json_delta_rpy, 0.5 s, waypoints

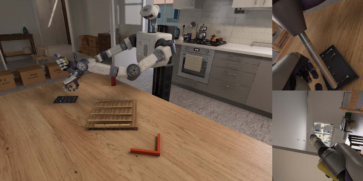R 750 -24 303, 14 81 56, 99 -10 -10, 0, tips 69 94 79, 22 53 91, 5 46 86, -11 42 81, -29 47 76. L 748 15 80, 0 0 -100, -86 51 0, 3, tips 17 -34 106, 18 -60 108, 7 -44 75, -10 -40 66, -21 -39 60. Base. Camera 943 1073 564, -51 -74 -43, -83 56 1

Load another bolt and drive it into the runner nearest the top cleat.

{"right": {"position": {"x": -3.3, "y": -131.6, "z": -92.6}, "rotation": {"roll": 26.4, "pitch": 20.0, "yaw": -2.1}, "thumb": {"thumb_x": -3.3, "thumb_y": 1.1, "thumb_z": 1.9}, "index": {"index_x": 0.7, "index_y": -2.3, "index_z": -4.8}, "middle": {"middle_x": 0.0, "middle_y": -0.9, "middle_z": -6.9}, "ring": {"ring_x": 0.0, "ring_y": -0.7, "ring_z": -5.8}, "little": {"little_x": 0.0, "little_y": -0.2, "little_z": -1.4}}, "left": {"position": {"x": -0.3, "y": 0.0, "z": 0.4}, "grip": 0.02, "thumb": {"thumb_x": 0.4, "thumb_y": 0.0, "thumb_z": -0.5}, "index": {"index_x": 0.4, "index_y": 0.3, "index_z": -0.6}, "middle": {"middle_x": -0.1, "middle_y": -0.1, "middle_z": 0.4}, "ring": {"ring_x": -0.2, "ring_y": 0.7, "ring_z": -0.7}, "little": {"little_x": -0.4, "little_y": 0.0, "little_z": 0.2}}, "base": {"forward": 0.0, "left": 0.1, "turn_left": 0.0}}
